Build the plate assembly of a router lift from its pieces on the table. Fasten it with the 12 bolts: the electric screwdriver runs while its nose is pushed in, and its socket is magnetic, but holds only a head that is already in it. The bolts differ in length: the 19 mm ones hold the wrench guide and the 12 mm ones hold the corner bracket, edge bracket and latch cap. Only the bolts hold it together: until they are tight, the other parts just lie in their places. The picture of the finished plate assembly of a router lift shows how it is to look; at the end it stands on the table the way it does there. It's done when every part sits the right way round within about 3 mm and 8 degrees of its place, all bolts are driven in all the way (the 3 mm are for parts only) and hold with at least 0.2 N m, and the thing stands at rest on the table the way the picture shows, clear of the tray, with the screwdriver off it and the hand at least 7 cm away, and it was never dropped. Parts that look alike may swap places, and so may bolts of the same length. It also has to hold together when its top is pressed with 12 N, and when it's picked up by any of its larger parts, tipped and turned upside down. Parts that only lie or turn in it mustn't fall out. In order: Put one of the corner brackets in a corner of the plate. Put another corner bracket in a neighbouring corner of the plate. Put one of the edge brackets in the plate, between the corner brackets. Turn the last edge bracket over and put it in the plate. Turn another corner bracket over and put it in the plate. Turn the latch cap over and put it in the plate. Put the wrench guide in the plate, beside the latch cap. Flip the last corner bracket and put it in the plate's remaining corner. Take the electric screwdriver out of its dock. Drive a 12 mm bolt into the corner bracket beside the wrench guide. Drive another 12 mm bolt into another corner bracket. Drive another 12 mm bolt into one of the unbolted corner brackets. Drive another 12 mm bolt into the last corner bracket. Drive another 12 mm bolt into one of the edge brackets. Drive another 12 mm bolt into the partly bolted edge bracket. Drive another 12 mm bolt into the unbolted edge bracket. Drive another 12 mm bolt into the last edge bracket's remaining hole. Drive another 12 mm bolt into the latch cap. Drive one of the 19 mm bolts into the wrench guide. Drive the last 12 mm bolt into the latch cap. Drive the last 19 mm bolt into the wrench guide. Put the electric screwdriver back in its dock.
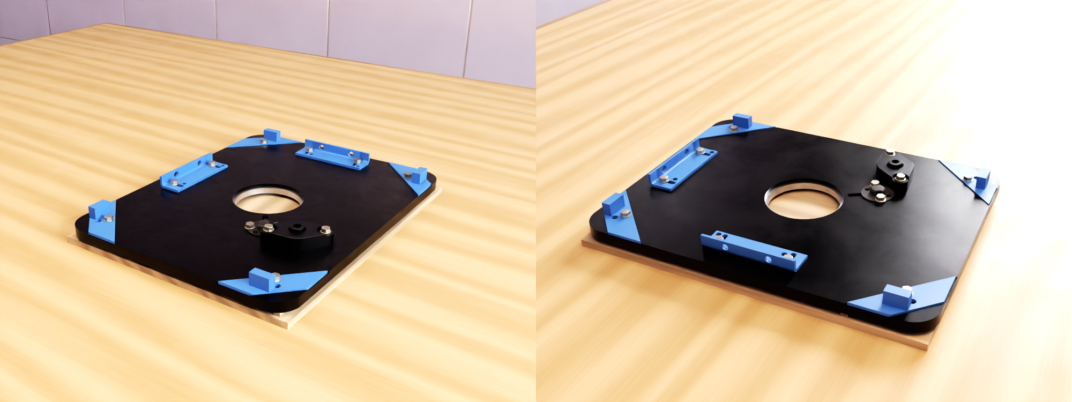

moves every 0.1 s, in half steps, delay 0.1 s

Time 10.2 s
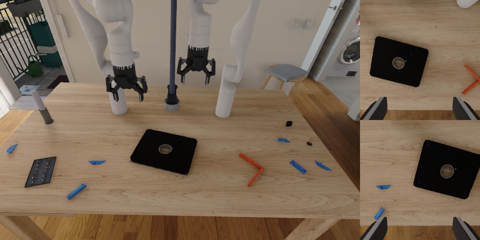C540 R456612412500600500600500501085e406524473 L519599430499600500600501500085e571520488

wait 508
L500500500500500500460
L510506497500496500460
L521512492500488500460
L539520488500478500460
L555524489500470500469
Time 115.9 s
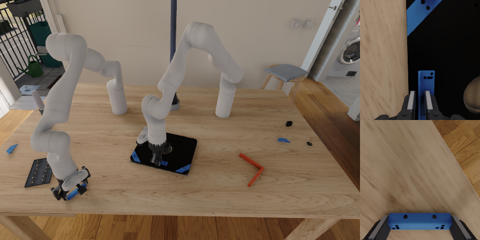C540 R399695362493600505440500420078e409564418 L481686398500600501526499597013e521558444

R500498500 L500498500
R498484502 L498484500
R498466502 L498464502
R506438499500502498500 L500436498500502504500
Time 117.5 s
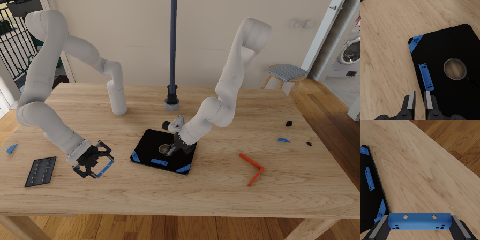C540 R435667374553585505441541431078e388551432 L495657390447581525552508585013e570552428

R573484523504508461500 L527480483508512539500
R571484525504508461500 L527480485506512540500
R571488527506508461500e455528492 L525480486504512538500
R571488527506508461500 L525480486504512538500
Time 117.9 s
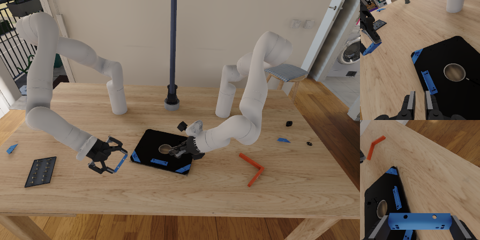C540 R449664378571570504449556435078e381554432 L500653387432566532556518581013e582559422

R575484525506508461500 L529482483504510540500
R573484523506508461500 L529480483504508540500
R571484525508506461500 L525478484504508540500
R569484524508506461500 L513482489504510538500
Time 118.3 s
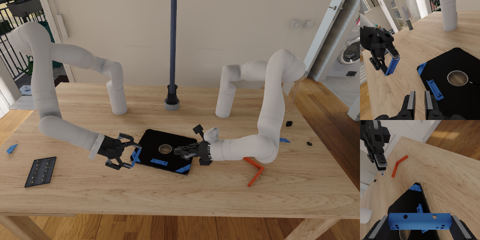C540 R464661383587549503462571440078e372561429 L505648384419545538554533577013e596572416

R571482523508506461500 L502490496503508536500
R573482523506504463500 L479500510503506528500
R571484523506504463500 L464510520501502514500
R567486524507504465500 L462510522501502506500
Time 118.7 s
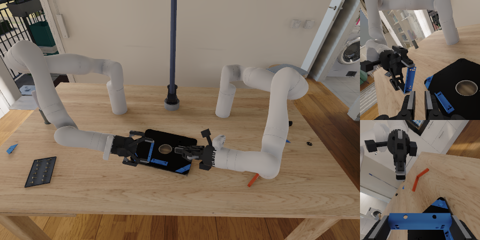C540 R481656388598521502483582445078e362581422 L503647385413526543550543575013e602587410

R558490520507504467500 L475506510
R542490516506504475500 L492504501
R527494513504502483500 L494502503
R515494507503502490500 L496500502
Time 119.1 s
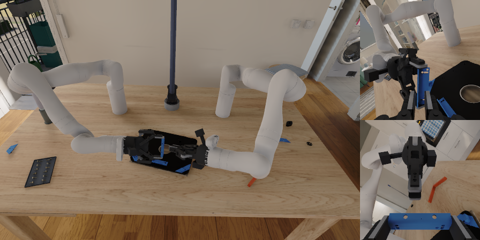C540 R490654391600504500497586449078e359595418 L500648386413525543550544575013e601588409

R509498505501500494500
R504496504 L500500500
R504496502
hold
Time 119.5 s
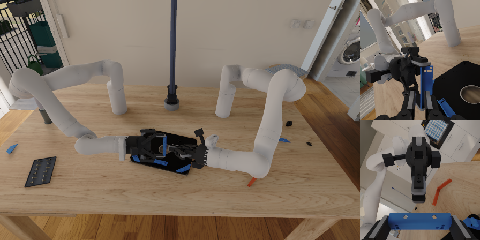C540 R491653392600500500500586450078e359599417 L499648386413525543550544575013e601588409

hold
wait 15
L498500500e494494501
L491502507
L483506514
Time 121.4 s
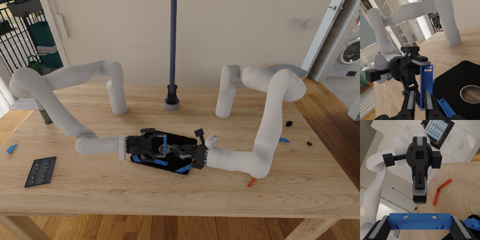C540 R492653392600500500500586449078e359599417 L499648386413525543549544575013e601587409

L479510514
L481508508
L485504508
L489502507
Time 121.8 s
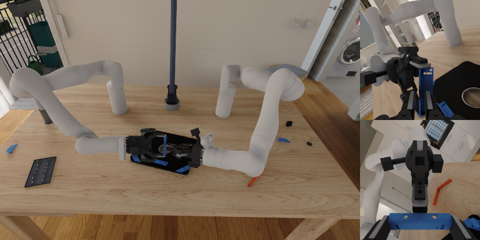C540 R492653392600500500500586449078e359599417 L495650389413525543550544575013e599587409

L492500505
L494500505
L494500503
L494502503
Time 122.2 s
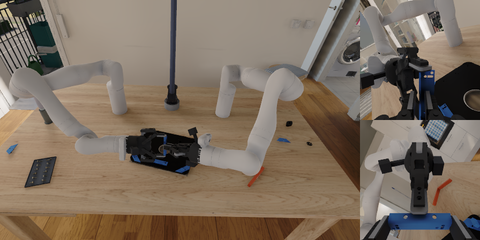C540 R492653392600500500500586449078e359599417 L494650390413525543550544575013e598587409

hold
hold
L500500498500500500487
hold
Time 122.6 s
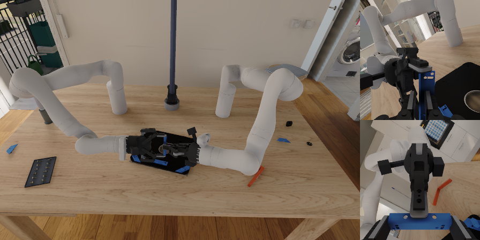C540 R492653392600500500500586449078e359599417 L493650390413525543550544575013e598587409

L500500500
hold
hold
R500498500
hold
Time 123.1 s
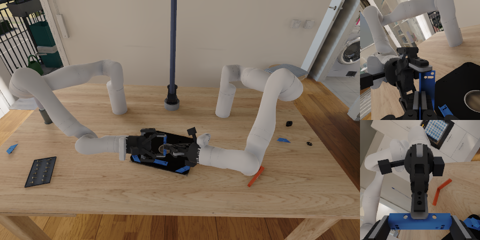C540 R492653392600500500500586449078e359599417 L493650390413525543550544575001e598587409

hold
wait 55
R500500500500500498514
hold
hold
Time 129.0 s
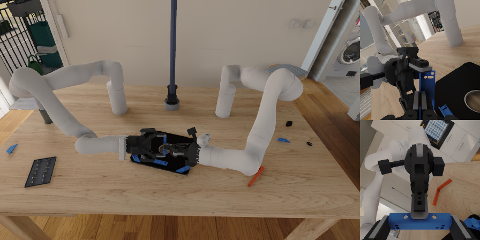C540 R491653392600500500500586449078e359599417 L493650390413525543550544575001e598587409

L500500500500500502500
R492500499 L506496495
R478500500 L521494490
R454500498500500502500 L527492487496500496500
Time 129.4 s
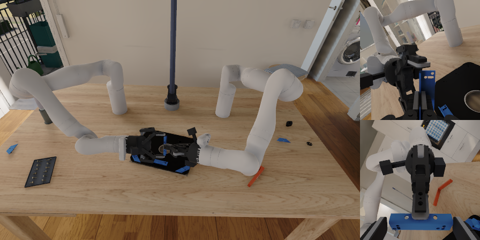C540 R490653392600500500500586449085e357599418 L494650390413524543549544575001e599587409

R429498497 L520496498485504491500
R411496497502498504500 L499502514477508486500
R400492500505498506500 L481512528472508481500
R396488502505496508500e472444545 L469516535470508479500
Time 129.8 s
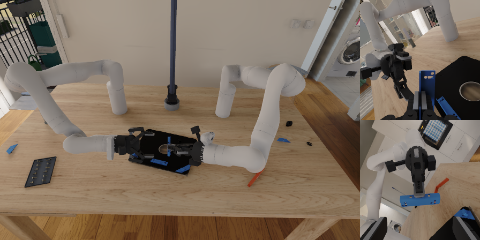C540 R478653392600501500499587450085e352595423 L497650390416533542554548570001e598582411

R394486504505496508500 L465516536468510479500
R394484508505496508500 L467516535468510479500
R394484506505496510500 L467516535470512481500
R396484504505496510500 L465516536470512479500
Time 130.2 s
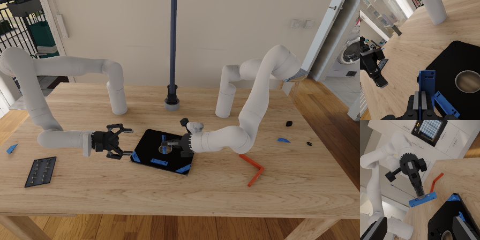C540 R456650393600507501495588453085e345584433 L490653397425554538565553554001e590568417

R398482502505494510500 L465516537472514479500
R400484500505494508500 L463514538472514479500
R409488499503496508500 L467518535472514479500
R426494499503496506500 L465516536474516478500
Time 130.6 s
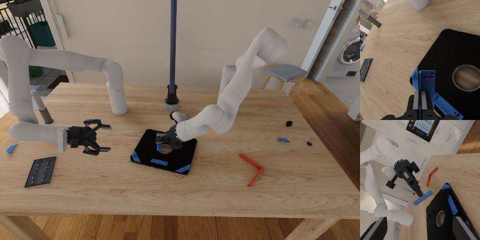C540 R434646393599513504490589456085e342576441 L482657405437571532577552536001e578556424

R448494499502498504500 L465516537474518476500
R470496501502498502500 L465516537476518476500
L464516540476518476500e409468555
L465516537476518476500
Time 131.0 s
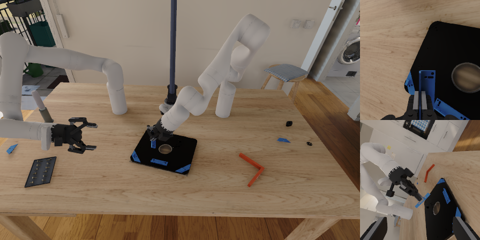C540 R422645393598517505487589457085e340575444 L475661413453585525588544517001e562549433

L461514536477520474500
L463512534477520474500
L465512538479520474500
L468512539479520474500
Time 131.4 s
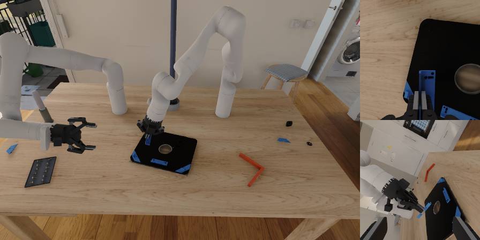C540 R422645394598516506488590457085e340575444 L468664420472595515596529498001e544545443

L467516537481520474500
L467530533483520473500
L473554531486518475500
L480570524488514481500
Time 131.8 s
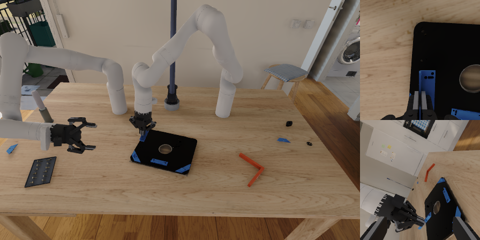C540 R422645394598516506488590457085e340575444 L460669429493600504598507479001e522549454

L489568515493508491500
L494552505
L500536500
L500522500
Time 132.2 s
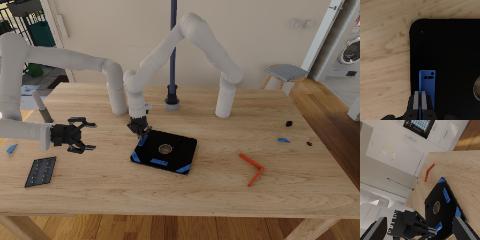C540 R422645394598516506488590457085e340575444 L458681431500600500597500474001e515554454

L500512498
L502508500
L502504500
hold
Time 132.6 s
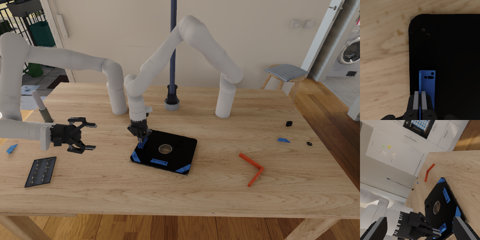C540 R422645394598516506488590457085e340575444 L458684431500600500597500474001e514556453

L500502500
hold
hold
hold
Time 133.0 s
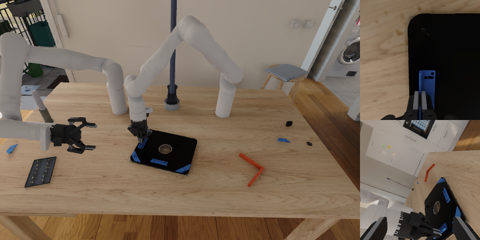C540 R422645394598516506488590457085e340575444 L458685431500600500597500474001e514556453

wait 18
L500502500
L498502500
L498504502
hold
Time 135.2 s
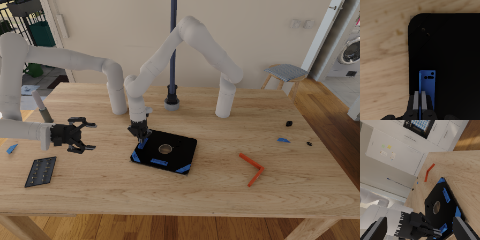C540 R422645394598516506488590457085e340575444 L458685431500600500597500474001e514556453

L500502502
L500504500
hold
L500504500
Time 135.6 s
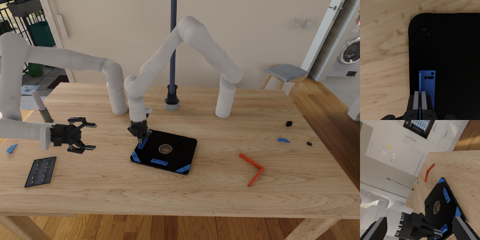C540 R422645394598516506488590457085e340575444 L458686431500600500597500474001e514557453

L500504500
hold
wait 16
L500502500500500500514
L500502500500500500507
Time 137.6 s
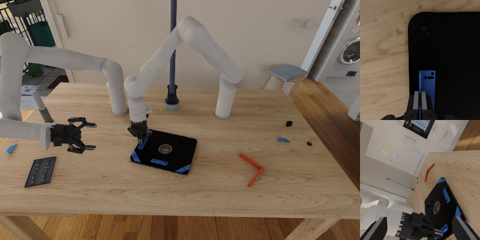C540 R422645394598516506488590457085e340575444 L458686431500600500597500474001e514557453

hold
hold
hold
L500488500
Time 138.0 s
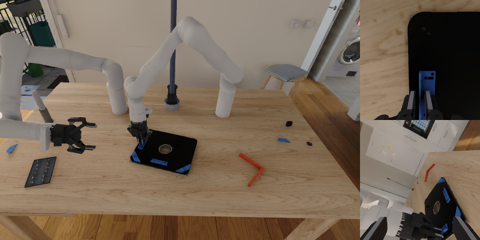C540 R422645394598516506488590457085e340575444 L458686431500600500597500474013e514557453

L502470498
L506442495500498500500
L517422492500494500519e532460519
L541426486502486500500
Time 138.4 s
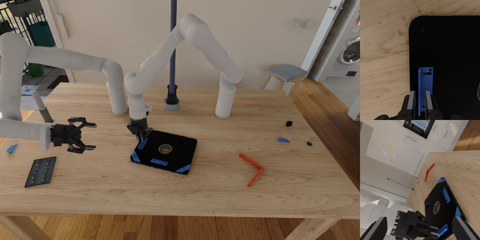C540 R422645394598516506488590457085e340575444 L459678431500600500597500475013e518551455

L572448475502478500500
L599478464504472498500
L605494462504470500500
L607502466504470500500
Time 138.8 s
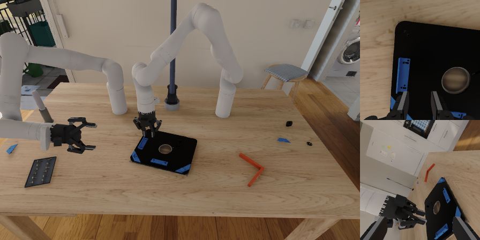C540 R422645394598516506488590457085e340575444 L474669425500600501600500491032e531543455

L606506470504470498500e552476495
L606502472504470498500
L610502473504470498500
L611504479504470500500
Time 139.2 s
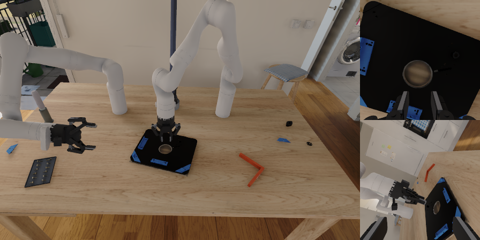C540 R422645394598516506488590457085e340575444 L493669420500600503599499511032e539539454

L607506486502470500500e549480503
L611506489502470498500
L609502489504470498500
L612500491504470498500
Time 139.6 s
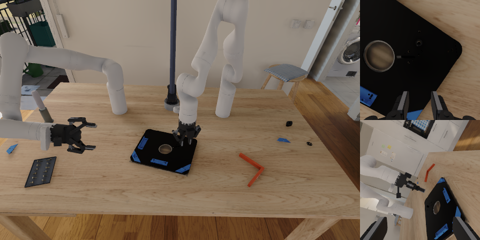C540 R422645394598516506488590457085e340575444 L519671416500600506594498535032e553534454

L610498497504470498500
L611498503504470498500
L609498504502472498500e539488510
L607500504502472496500
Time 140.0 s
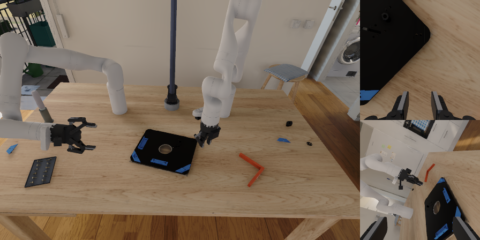C540 R422645394598516506488590457085e340575444 L539670415500600508585496552032e561532455

L605500504504472496500
L609502508504472498500
L612504513504472498500
L610504515502472496500
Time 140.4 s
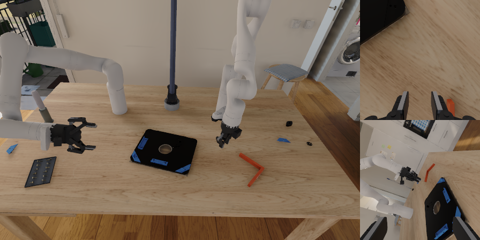C540 R422645394598516506488590457085e340575444 L562670416500600510573493568032e570531457

L608504520504472496500
L609502524504474496500e534498503
L609500526504474496500
L607500524502474496500
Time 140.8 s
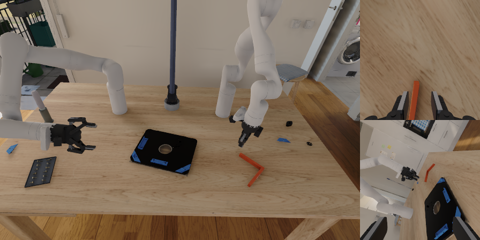C540 R422645394598516506488590457085e340575444 L585671420500599512558490581032e579530457

L607504524502474496500
L605506524504474496500
L605504526504474496500e537510490
L607504530502474496500
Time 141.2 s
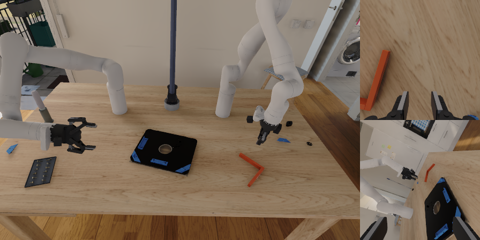C540 R422645394598516506488590457085e340575444 L607672425500599514541487590032e587531457

L606508538502476496500
L603506542504476496500
L601500543504476496500e540512496
L603502542502476496500
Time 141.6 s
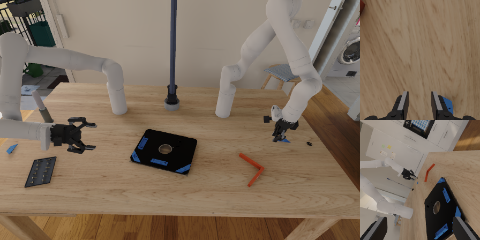C540 R422645394598516506488590457085e340575444 L629673432500599515524485596032e597533456

L602510538502476496500
L584532534502480496500
L559554530502486496500
L535562525
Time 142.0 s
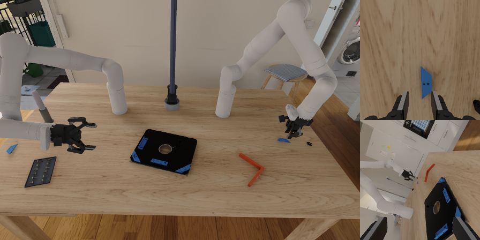C540 R422645394598516506488590457085e340575444 L651677441500599517506483598032e611539453

L515554515500498498500
L501540508
L497528506
L498518504e503510488
